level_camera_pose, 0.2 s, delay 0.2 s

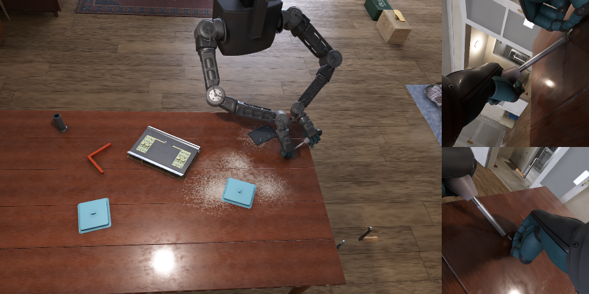R 465 1424 1023, 0 100 0, 43 0 -90, 0, tips 17 41 106, 20 50 107, 6 44 66, -10 41 59. L 634 1394 1075, 57 73 -38, -6 50 86, 0, tips 36 -63 103, 20 -35 70, 6 -33 70, -9 -31 65. Base. Camera 1419, 6 80 59, 100 -8 0
R616856506500600500543500410000t500500500i500500500m500500500r500500500 L659848519557573462494550586000t500500500i500500500m500500500r500500500 B500500500

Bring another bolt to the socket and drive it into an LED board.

R617856506500600500543500410000t504520485i504482486m500500497r500501498 L657849518557573462494550586000t499499499i501491486m500486490r500488486
